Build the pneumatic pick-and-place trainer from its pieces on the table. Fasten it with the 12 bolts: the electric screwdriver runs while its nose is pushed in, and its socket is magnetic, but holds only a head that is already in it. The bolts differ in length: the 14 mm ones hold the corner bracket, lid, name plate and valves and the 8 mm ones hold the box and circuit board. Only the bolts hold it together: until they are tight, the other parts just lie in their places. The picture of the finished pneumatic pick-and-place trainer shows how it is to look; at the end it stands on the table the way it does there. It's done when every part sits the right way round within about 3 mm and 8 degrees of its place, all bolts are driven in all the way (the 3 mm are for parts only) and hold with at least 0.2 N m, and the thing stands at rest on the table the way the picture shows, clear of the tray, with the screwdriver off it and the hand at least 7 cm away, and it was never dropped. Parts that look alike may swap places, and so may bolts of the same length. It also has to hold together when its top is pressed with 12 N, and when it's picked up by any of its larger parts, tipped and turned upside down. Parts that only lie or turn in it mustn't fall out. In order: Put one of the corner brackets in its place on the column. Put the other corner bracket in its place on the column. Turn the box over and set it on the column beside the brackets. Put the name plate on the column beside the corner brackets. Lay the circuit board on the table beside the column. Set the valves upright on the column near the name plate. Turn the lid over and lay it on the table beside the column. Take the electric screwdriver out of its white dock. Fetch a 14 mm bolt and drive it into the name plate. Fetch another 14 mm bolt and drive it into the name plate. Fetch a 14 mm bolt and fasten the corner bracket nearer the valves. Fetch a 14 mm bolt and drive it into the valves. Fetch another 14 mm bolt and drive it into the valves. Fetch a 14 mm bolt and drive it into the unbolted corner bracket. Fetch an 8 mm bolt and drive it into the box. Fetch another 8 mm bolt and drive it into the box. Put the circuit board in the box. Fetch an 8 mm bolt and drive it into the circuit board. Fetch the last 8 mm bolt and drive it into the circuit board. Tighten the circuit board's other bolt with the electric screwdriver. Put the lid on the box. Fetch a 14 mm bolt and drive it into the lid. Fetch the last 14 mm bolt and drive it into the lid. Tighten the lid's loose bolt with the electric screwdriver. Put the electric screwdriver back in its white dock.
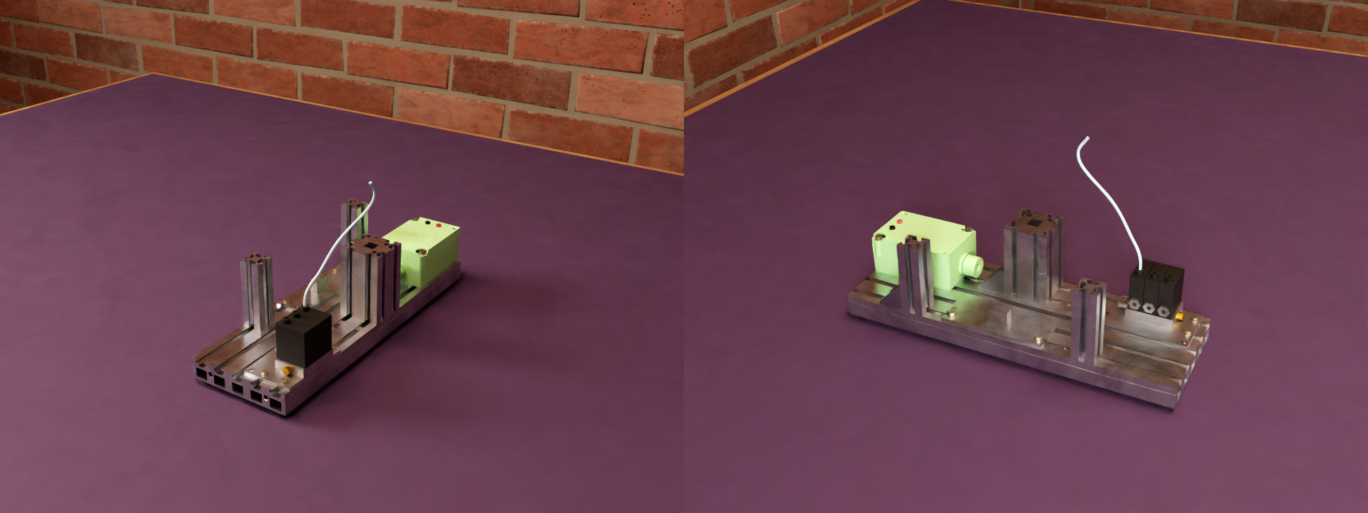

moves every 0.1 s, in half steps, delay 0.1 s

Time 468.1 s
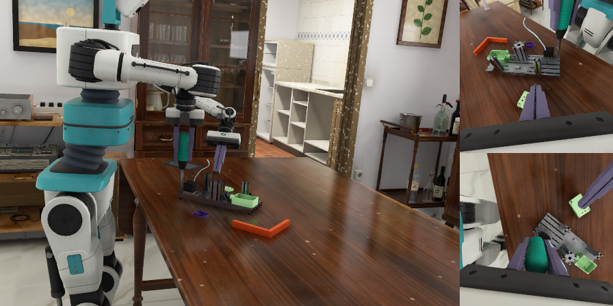C512 R466598658499600499600501507037e484524585 L494616689487571431402499518002e437539754

hold
hold
hold
hold
hold
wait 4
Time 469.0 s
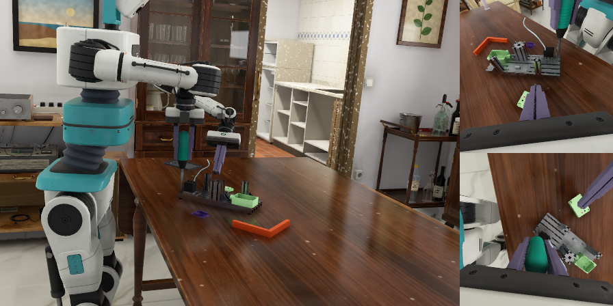C512 R466598658500600500600500507037e484524585 L494616689487571431402499518002e437539754

R501506502
R501512502
hold
R500508503
hold
hold
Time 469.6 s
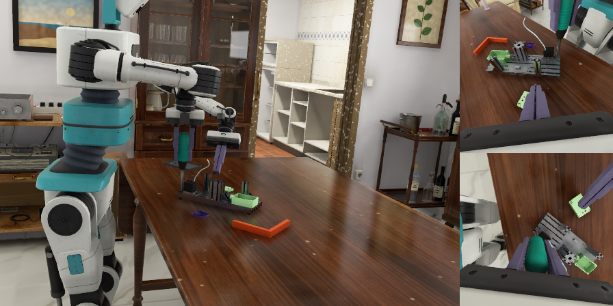C512 R466599658500600499600501507037e483524586 L494616689487571431402499518002e437539754

R500506500
hold
hold
hold
hold
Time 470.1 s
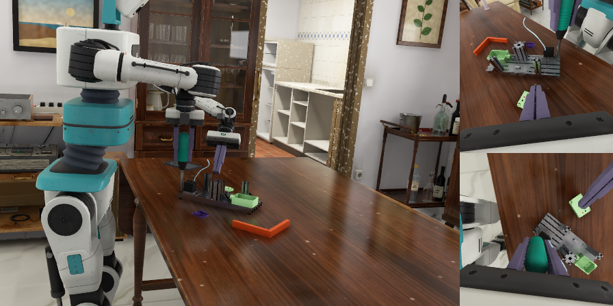C512 R466599658500600500600500507037e483524585 L494616689487571431402499518002e437539754

hold
R500508500
hold
hold
hold
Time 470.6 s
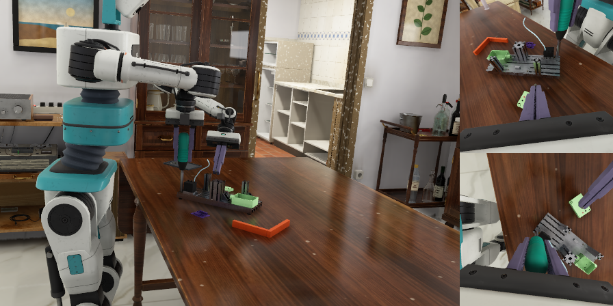C512 R466599658500600500600500507037e483524585 L494616689487571431402499518002e437539754

hold
hold
hold
R500508500
hold
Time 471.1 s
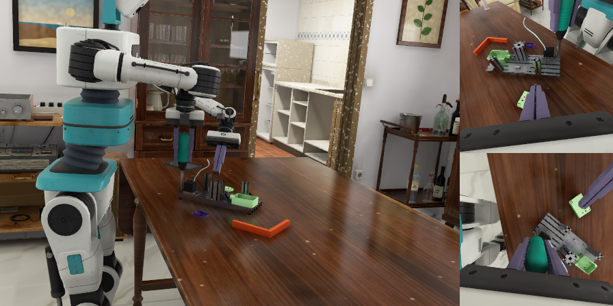C512 R466599658500600500600500507037e484524585 L494616689487571431402499518002e437539754

hold
hold
R498508501
hold
hold
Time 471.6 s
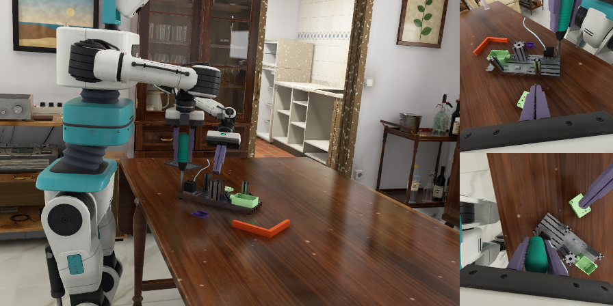C512 R466600658500600500600500507037e483524585 L494616689487571431402499518002e437539754

hold
hold
hold
hold
hold
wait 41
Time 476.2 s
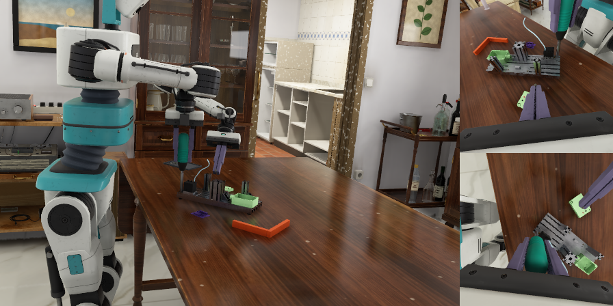C512 R466600658500600500600500507037e483524585 L494616689487571431402499518002e437539754

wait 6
R500500500
R498484501
R500470500502502503500
R501458502502510503500
R510460500502522503500
R517474502503536508500
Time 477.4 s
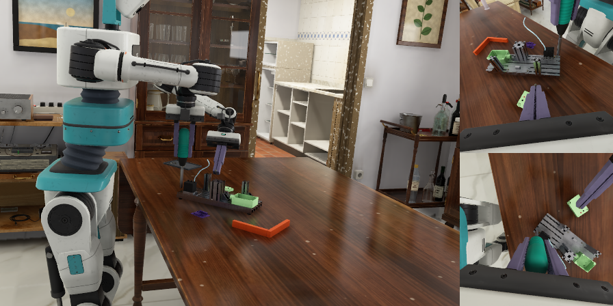C512 R466593658498600501600502501037e484521584 L494616689487571431402499518002e437539754

R522484503504548512500
R524490505505556514500
R525490506507558512500
R523490507507556512500
R523490507510556513500
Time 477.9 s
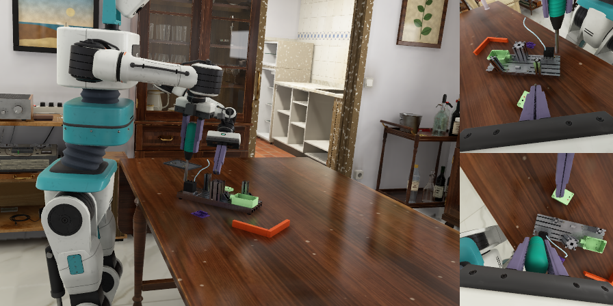C512 R472589659489599509588514455037e485524578 L494616689487571431402499518002e437539754

R524490509511558512500
R526490508514556512500
R526490508518554511500
R526490508520556510500
R527488509522554509500
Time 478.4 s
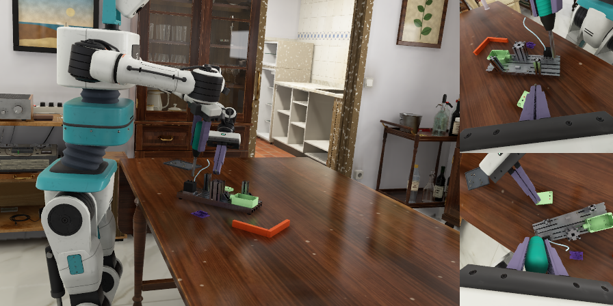C512 R478587661487596527555529422037e485527569 L494616689487571431402499518002e437539754

R527488509524554509500
R529488508524554509500
R529488508524552509500
R529488508525548506500
R526496511522542506500
